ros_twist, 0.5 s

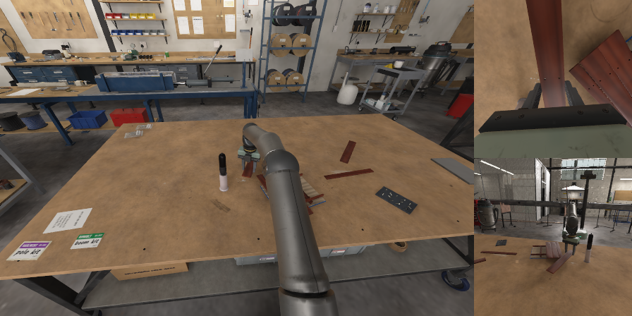R 738 11 847, 0 0 -100, -39 -92 0, 47. Base. Camera 19 142 1457, 80 -7 -60, -9 -100 0

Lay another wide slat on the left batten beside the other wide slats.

twist: {linear: {x: -0.009, y: -0.135, z: 0.022}, angular: {x: -0.01, y: 0.00, z: -1.62}}
gripper: {position: 0.037}
cmd_vel: {linear: {x: 0.000, y: 0.000}, angular: {z: 0.000}}
